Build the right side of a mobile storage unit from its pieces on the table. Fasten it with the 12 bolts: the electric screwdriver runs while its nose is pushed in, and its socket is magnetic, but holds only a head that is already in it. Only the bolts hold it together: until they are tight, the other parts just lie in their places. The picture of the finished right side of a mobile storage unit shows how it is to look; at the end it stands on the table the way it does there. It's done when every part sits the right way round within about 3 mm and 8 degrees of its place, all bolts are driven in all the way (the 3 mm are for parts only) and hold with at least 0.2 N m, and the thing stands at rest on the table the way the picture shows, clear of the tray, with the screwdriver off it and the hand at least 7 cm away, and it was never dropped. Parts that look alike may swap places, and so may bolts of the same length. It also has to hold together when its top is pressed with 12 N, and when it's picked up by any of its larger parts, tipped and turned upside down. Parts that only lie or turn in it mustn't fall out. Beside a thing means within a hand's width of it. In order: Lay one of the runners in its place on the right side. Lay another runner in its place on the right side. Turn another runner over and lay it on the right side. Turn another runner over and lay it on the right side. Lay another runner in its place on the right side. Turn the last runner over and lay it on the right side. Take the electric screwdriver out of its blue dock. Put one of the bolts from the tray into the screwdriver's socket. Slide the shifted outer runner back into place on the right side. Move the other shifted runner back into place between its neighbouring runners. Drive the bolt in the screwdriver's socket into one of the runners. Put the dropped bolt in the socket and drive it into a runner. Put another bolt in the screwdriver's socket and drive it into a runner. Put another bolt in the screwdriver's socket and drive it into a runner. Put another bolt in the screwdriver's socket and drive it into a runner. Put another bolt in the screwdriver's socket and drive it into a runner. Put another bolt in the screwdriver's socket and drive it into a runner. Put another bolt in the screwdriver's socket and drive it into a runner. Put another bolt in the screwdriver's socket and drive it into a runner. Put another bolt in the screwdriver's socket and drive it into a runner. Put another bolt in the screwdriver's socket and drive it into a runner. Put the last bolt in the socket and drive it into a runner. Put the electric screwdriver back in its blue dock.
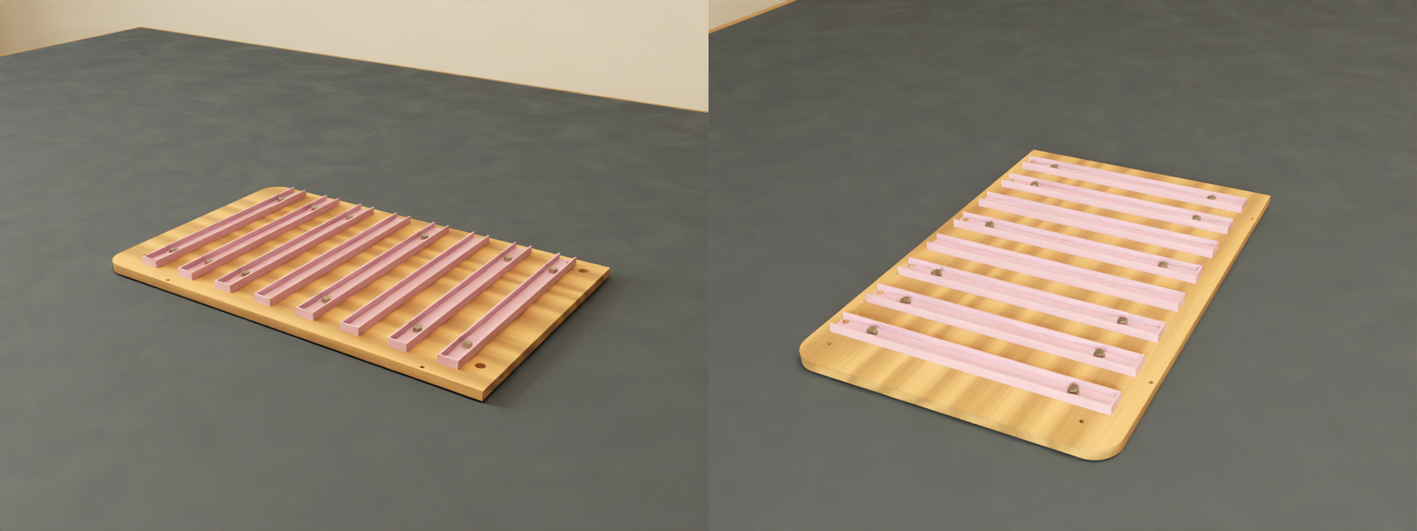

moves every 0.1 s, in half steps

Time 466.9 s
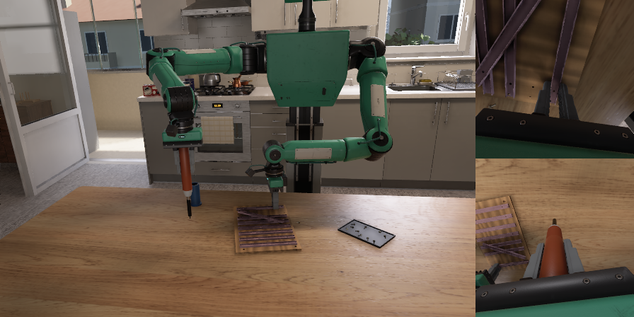C518 R458593496499600502400500496029e431518582 L531650545503600501496499600013e622595554

L502502502
L502504502
hold
hold
hold
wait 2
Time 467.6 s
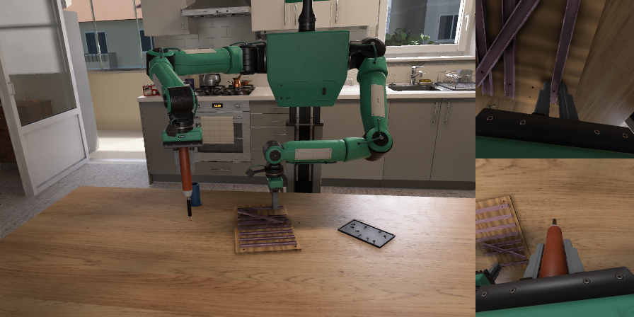C518 R459593496499600502400500496029e431518582 L531651545503600501496499600013e622595554

hold
hold
hold
hold
hold
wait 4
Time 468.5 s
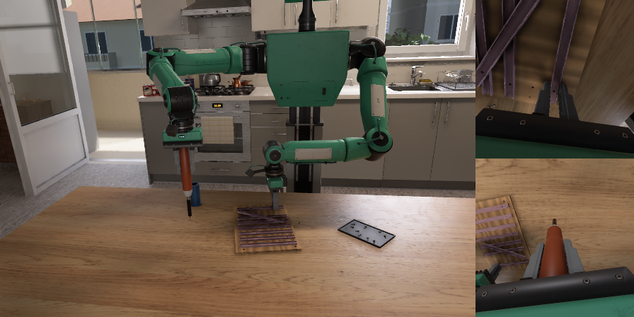C518 R459593496499600502400500496029e431518582 L531651545503600501496499600013e622595554

hold
hold
hold
hold
hold
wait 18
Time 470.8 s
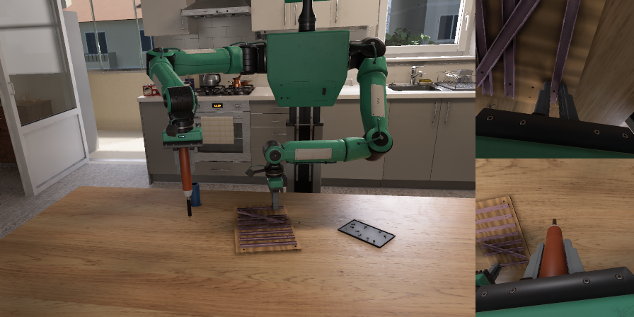C518 R458593496499600502400500496029e431518582 L531651545503600501496499600013e622595554

hold
hold
hold
hold
hold
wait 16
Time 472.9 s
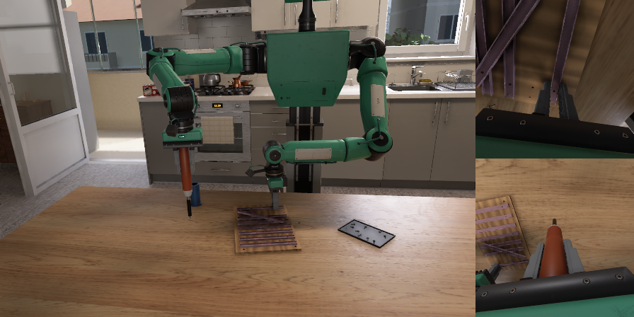C518 R458593496499600502400500496029e431518582 L531651545503600501496499600013e622595554

hold
hold
hold
hold
hold
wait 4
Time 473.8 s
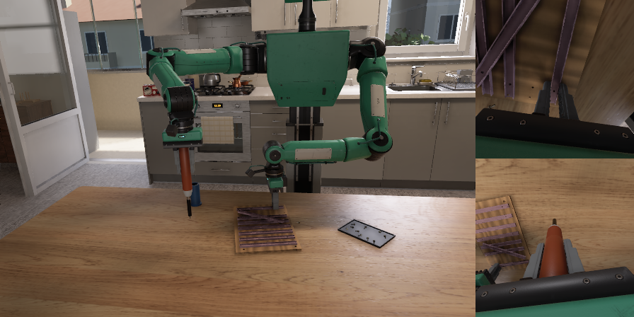C518 R458593496499600502400500496029e431518582 L531651545503600501496499600013e622595554

hold
hold
hold
hold
hold
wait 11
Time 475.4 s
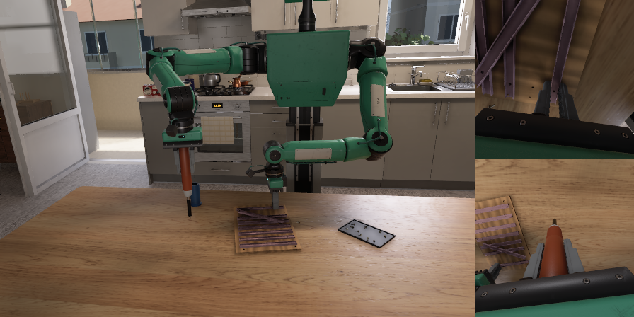C518 R458593496499600502400500496029e431518582 L531651545503600501496499600013e622595554

hold
hold
hold
hold
hold
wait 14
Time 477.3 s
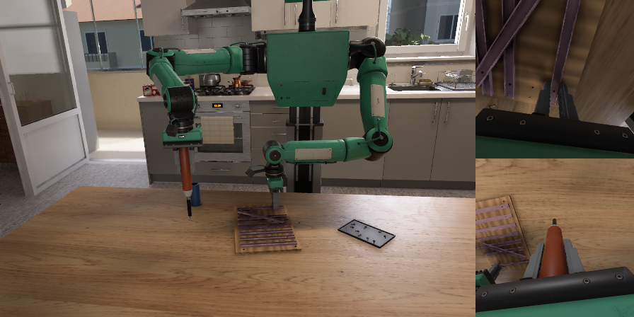C518 R458593496499600502400500496029e431518582 L531651545503600501496499600013e622595554

hold
hold
hold
hold
hold
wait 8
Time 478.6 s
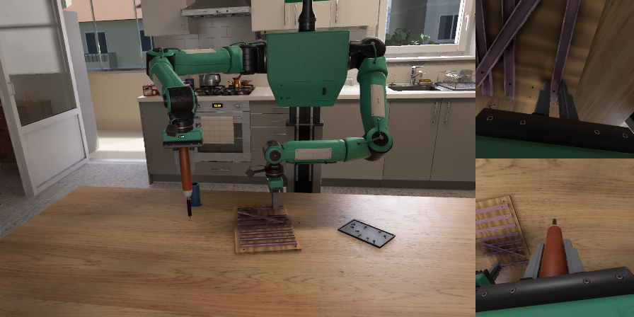C518 R458593496499600502400500496029e431518582 L531651545503600501496499600013e622595554

L502502502500500500514
L502502502500500500511
hold
hold
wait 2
L502496502
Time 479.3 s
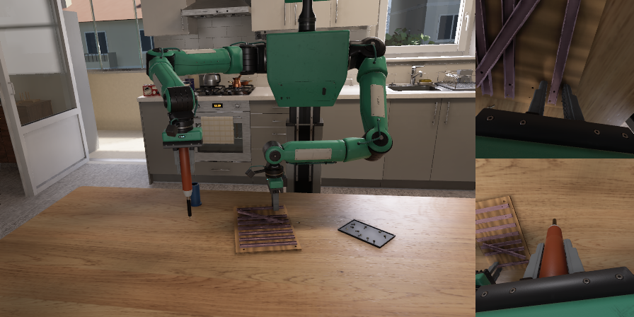C518 R458593496499600502400500496029e431518582 L531651545503600501496499600024e622595554

L502484502500502502500
L500466498498508502518
L490444492498522502500
L479432483500538502500
L457436465500552502500
